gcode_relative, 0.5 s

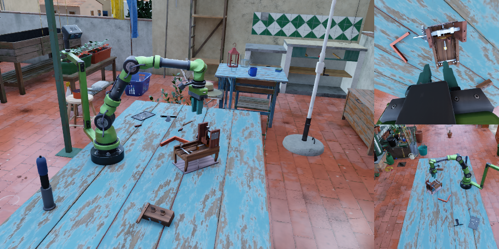R 381 -246 275, -1 0 -100, 0 -100 0, 30. Camera -461 -1364 811, 53 75 -40, 83 -56 4

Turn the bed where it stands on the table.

G91 G1 X47.0 Y9.1 Z-34.6
